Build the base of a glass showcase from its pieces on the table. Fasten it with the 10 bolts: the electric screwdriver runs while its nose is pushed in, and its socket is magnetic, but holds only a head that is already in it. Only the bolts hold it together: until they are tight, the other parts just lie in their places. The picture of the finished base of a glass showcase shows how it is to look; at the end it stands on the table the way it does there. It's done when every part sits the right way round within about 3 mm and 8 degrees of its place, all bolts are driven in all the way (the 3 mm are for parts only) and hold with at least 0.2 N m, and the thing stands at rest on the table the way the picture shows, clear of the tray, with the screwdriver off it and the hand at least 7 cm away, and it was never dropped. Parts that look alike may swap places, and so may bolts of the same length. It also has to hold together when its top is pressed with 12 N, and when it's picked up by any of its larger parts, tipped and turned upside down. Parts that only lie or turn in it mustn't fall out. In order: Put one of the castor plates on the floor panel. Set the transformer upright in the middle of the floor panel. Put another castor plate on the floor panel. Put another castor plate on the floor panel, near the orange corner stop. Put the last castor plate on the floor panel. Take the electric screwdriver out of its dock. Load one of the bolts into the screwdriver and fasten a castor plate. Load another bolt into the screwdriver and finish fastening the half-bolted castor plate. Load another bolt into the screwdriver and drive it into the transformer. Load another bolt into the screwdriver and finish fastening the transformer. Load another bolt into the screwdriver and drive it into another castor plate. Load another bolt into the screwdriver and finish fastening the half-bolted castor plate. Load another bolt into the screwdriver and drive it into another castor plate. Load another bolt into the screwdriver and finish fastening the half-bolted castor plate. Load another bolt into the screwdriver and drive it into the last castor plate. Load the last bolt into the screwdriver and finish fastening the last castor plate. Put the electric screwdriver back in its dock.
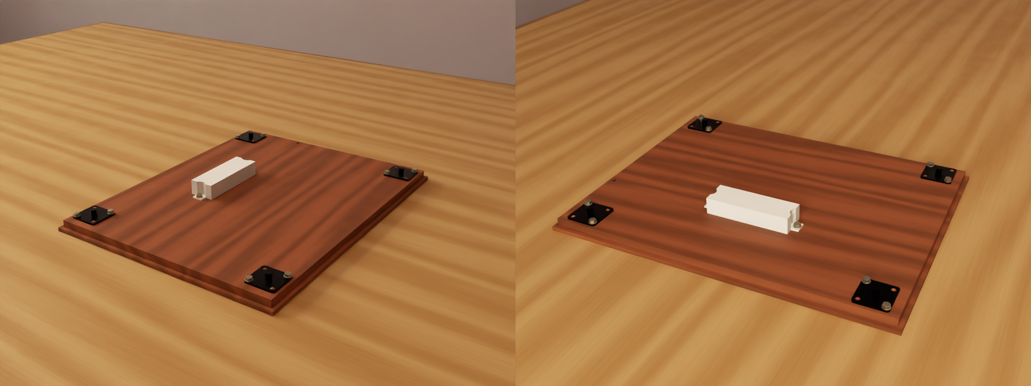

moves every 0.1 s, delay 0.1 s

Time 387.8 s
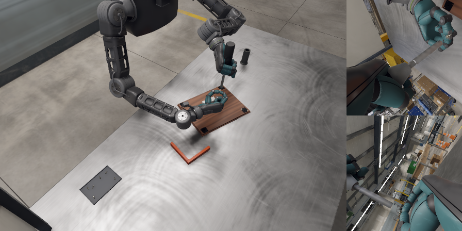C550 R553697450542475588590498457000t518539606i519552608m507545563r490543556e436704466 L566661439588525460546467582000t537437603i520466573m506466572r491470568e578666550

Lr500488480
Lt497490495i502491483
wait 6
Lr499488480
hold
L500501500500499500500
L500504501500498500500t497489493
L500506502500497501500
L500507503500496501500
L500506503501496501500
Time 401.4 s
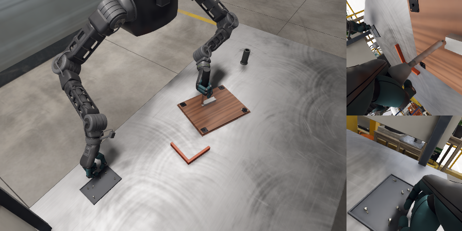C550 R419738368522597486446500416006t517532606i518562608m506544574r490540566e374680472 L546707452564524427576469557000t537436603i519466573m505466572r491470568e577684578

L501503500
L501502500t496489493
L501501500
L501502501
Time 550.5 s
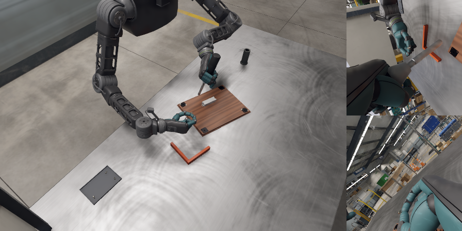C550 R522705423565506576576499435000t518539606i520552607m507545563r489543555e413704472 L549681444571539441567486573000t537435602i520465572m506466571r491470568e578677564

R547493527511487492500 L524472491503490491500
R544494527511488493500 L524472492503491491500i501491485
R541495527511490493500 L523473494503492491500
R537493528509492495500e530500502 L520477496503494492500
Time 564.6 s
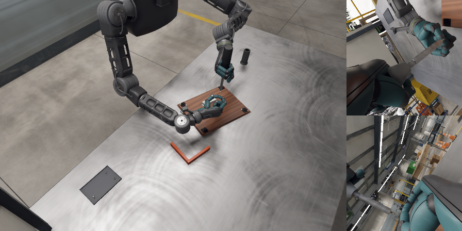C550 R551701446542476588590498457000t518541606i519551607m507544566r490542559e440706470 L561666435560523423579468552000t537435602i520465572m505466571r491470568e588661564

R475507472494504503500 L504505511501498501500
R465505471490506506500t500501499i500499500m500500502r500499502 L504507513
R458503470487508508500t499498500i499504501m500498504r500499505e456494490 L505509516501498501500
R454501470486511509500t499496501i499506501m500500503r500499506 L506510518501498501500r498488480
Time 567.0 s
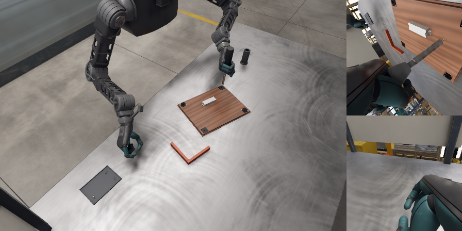C550 R459726382547583471446501416007t517532606i518563607m506543574r490540566e399705492 L577698482573523436568468566000t537435602i520465572m505466571r491470568e585671613

R476513481509530509500 L503513509500499501500
R476514481510529507500e534504471 L503511507r499488481
R477515482511529506500 L502509504
R479514483511529505500 L501508502t498494495
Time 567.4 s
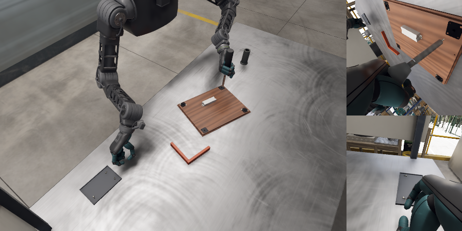C550 R447731374523591466416502446007t517532606i518563607m506543574r490540566e413708484 L579703486574523437567468567000t537435602i520465572m505466571r491470568e583671617

R482511485509526504500 L501506501
R486509487508521504500 L501504501
R489507491506515503500 L500502501
R493504494504509502500 L500501500t498495497
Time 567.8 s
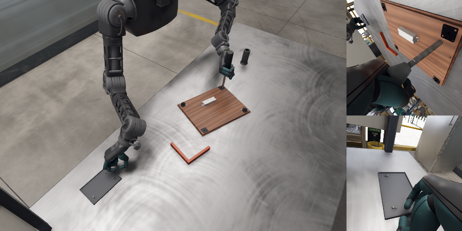C550 R439736368507596473402501478007t517532606i518563607m506543574r490540566e425706471 L579706486574523437567468567000t537434600i520465572m505466571r491470568e582672618

R497502498502504501500 L500500500t497495498
Lm500490482
hold
Lr498488480
hold
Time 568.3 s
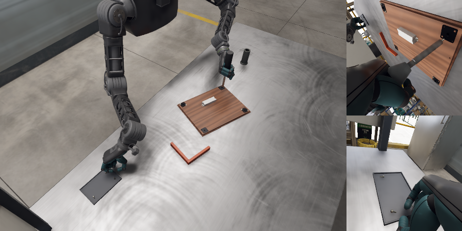C550 R437736367504597475401500484007t517532606i518563607m506543574r490540566e427705468 L579706486574523437567468567000t537434601i520465572m505466571r491470568e582672618

hold
Lt497495498
hold
hold
Lr499488481
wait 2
L501500500
L504501500
L506502501501499501500
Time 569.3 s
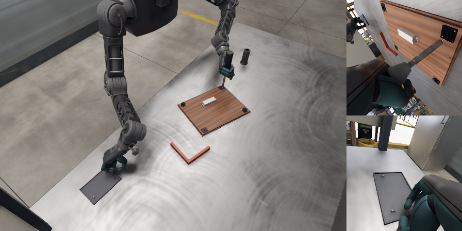C550 R438736367504597475401500484007t517532606i518563607m506543574r490540566e427705468 L579706486574523437567468567000t537435602i520465572m505466571r491470568e582672618

L508502502
L507502502r500488481
L504502501
L501502500
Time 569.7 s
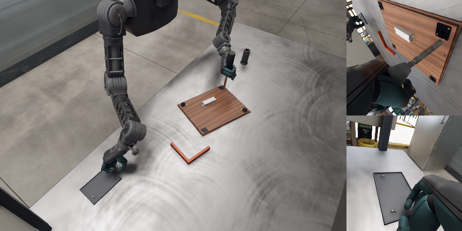C550 R438736367504597475401500484007t517532606i518563607m506543574r490540566e427705468 L582707487574524437567468567000t537435602i520465572m505466571r491470568e582672619

L500501500t497494496
L501501500m501490482
L501502500
Li502491485
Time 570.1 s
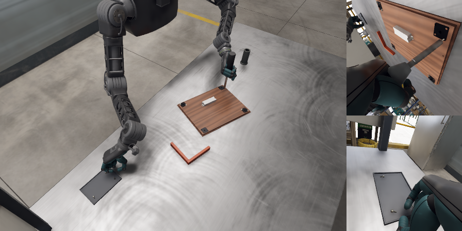C550 R437736367504597475401500484007t517532606i518563607m506543574r490540566e427705468 L582708487574524437567468567000t537435602i520465572m505466571r491470568e582672619

hold
hold
Lr499488480
hold
Lt497495497
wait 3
Lt497495498
Li502491484
hold
hold
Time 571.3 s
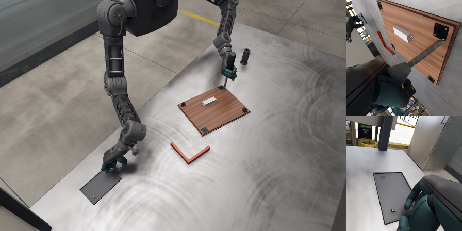C550 R438736367504597475401500484007t517532606i518563607m506543574r490540566e427705468 L582708487574525438567469567000t537435602i520465572m506466571r491470567e582672619

hold
L500499501
L500497502r498488481
Lm500490483
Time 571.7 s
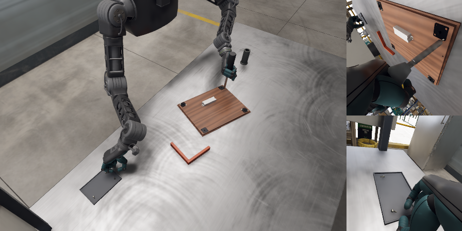C550 R438736367504597475401500484007t517532606i518563607m506543574r490540566e427705468 L582708487574525438567469567000t537435602i520465572m506466571r491470567e582671619

hold
L500499499
L500501499
L500502500r499488481
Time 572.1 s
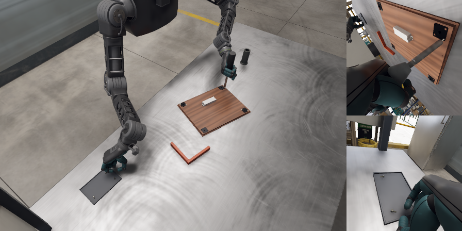C550 R438736367504597475401500484007t517532606i518563607m506543574r490540566e427705468 L582708487574524437567468567000t537435602i520465572m505466571r491470568e582671619

hold
hold
hold
hold
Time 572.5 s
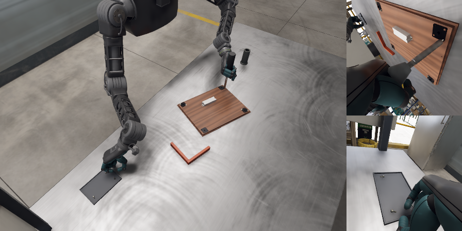C550 R437736367504597475401500484007t517532606i518563607m506543574r490540566e427705468 L582709487574524437567468567000t537435602i520465572m505466571r491470568e581672619

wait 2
L500499500
L500501500t498494496r500488481
L500503500
L500506500
L500507500
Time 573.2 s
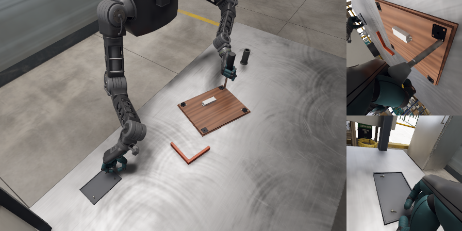C550 R438736367504597475401500484007t517532606i518563607m506543574r490540566e427705468 L582709487574524437567468567000t537435602i520465572m505466571r491470568e581672619

L500508501m500490482
L499507501t497495497
hold
hold
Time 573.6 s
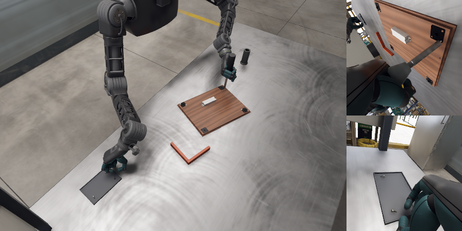C550 R438736367504597475401500484007t517532606i518563607m506543574r490540566e427705468 L582710487574525437567468567000t537435601i520465572m505466571r491470568e581672619

R499500500 Lr499488481
hold
hold
hold
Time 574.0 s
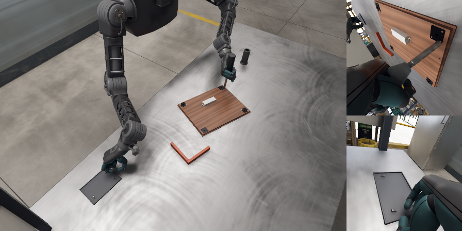C550 R438737367504597475401500484007t517532606i518563607m506543574r490540566e427705468 L582711487574525437567468567000t537435601i520465572m505466571r491470568e581673619

Lm501490482
hold
L500505501
hold
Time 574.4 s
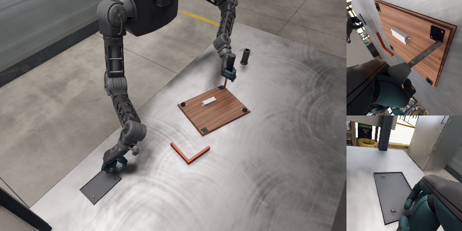C550 R438736367504597475401500484007t517532606i518563607m506543574r490540566e427705468 L582711487574525437567468567000t537435601i520465572m506466571r491470568e581673619

L499506501t497495498
hold
hold
hold
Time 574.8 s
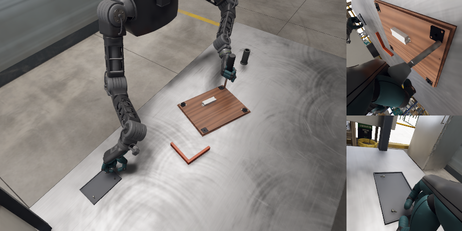C550 R438736367504597475401500484007t517532606i518563607m506543574r490540566e427705468 L582711487574525437567468567000t537435602i520465572m506466571r491470568e581673619

hold
L500506502
hold
L499506501500500499500
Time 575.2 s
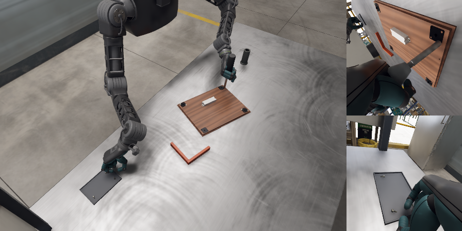C550 R438736367504597475401500484007t517532606i518563607m506543574r490540566e427705468 L582711487574525437567468567000t537435602i520465572m506466571r491470568e581673619

hold
hold
Lt497494496
hold
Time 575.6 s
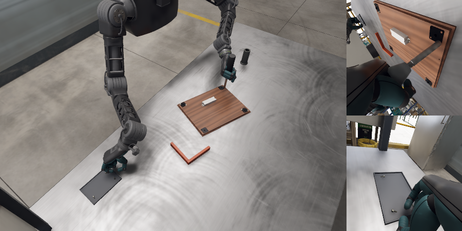C550 R438736367504597475401500484007t517532606i518563607m506543574r490540566e427705468 L582711487574525437567468567000t537435602i520465572m506466571r491470568e581673619

L500506502
Li501491484
hold
hold
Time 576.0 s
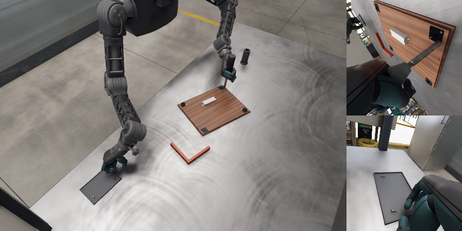C550 R438736367504597475401500484007t517532606i518563607m506543574r490540566e427705468 L582711487574525437568468567000t537435601i519465572m506466571r491470568e581673619

hold
hold
L499506502
Li502491484
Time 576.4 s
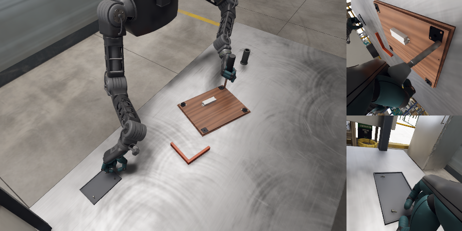C550 R438736367504597475401500484007t517532606i518563607m506543574r490540566e427705468 L582711487574525438567468567000t536435601i519465572m506466571r491470567e581673619

hold
hold
hold
hold
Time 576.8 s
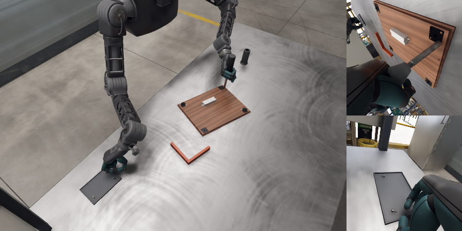C550 R438736367504597475401500484007t517532606i518563607m506543574r490540566e427705468 L582711487574525437567468567000t536435601i519465572m506466571r491470568e581673619

hold
hold
Lt497494497
hold
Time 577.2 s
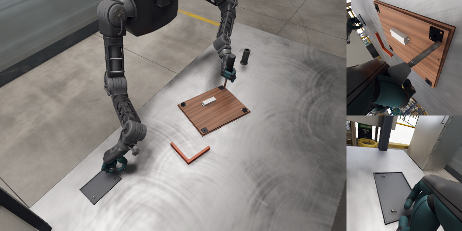C550 R438736367504597475401500484007t517532606i518563607m506543574r490540566e427705468 L582711487574525437567468567000t536435601i519465572m506466571r491470568e581673619

R499499500500501500500
R497497501500502500500
R494496503500505500500
R490497506500510500500e500499498
R487500509500515500500
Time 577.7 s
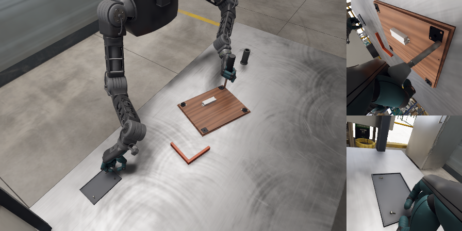C550 R437735368504597474401500487007t517532606i518563607m506543574r490540566e428705467 L582711487574525437567468567000t536435602i519465572m506466571r491470568e581673619

R484503510500518500500 Lm500490483
R485505510500517500500 Li503491484
R489506508500513500500
R493505505500508500500
